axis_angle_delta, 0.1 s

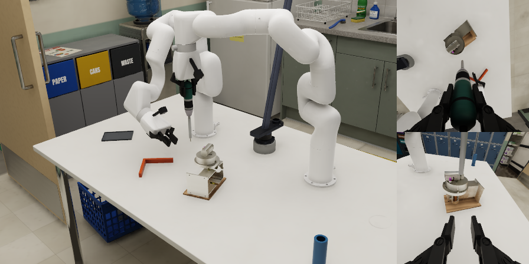R 404 -171 143, -1 93 -38, 99 5 11, 29. L 388 -56 383, 2 0 -100, 96 -28 1, 33. Camera 1446 1161 953, -61 -67 -42, -73 69 -5

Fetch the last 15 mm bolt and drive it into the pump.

right position: 0.0 -2.2 1.5; rotation: -0.86 -0.44 0.26 16.8; gripper: 6.0
left position: -1.4 4.7 0.4; rotation: 1.00 0.01 -0.08 0.2; gripper: 0.0
